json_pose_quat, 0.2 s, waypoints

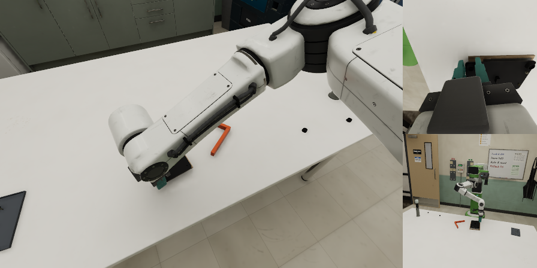R 753 187 36, 0 0 -100, 96 28 0, 26. Base. Head -25 52. Camera 510 163 514, 56 -26 -79, -42 -91 0
{"arm": {"position": [0.753, 0.187, 0.036], "rotation": [0.003, 0.599, 0.800, 0.000], "gripper": 0.026}, "base": [0.000, 0.000, 0.000], "head": [-0.436, 0.907]}

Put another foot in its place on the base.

{"arm": {"position": [0.752, 0.182, 0.050], "rotation": [0.003, 0.596, 0.803, 0.000]}, "head": [-0.435, 0.908]}
